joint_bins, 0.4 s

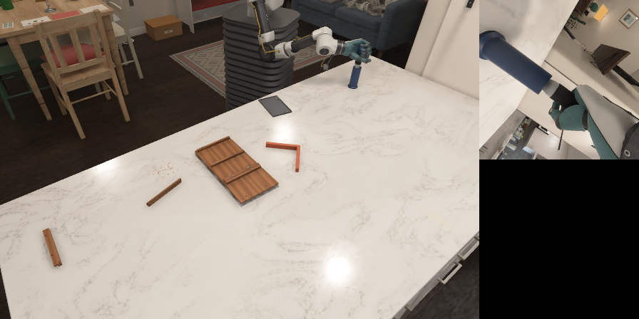R joints 23 10 105 45 -45 -119, 663 -215 166, 98 -18 -9, 18 98 -7, 0, tips 35 62 104, 20 35 71, 6 34 70, -9 31 65, -24 36 53. Torso joints 276. Base. Camera 896 -1727 832, -39 63 -67, 85 52 -1

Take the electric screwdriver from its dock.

144 128 143 113 103 153 0 128 128 128 128 128 128 128 128 128 128 128 128 128 128 128 128 128 128 128
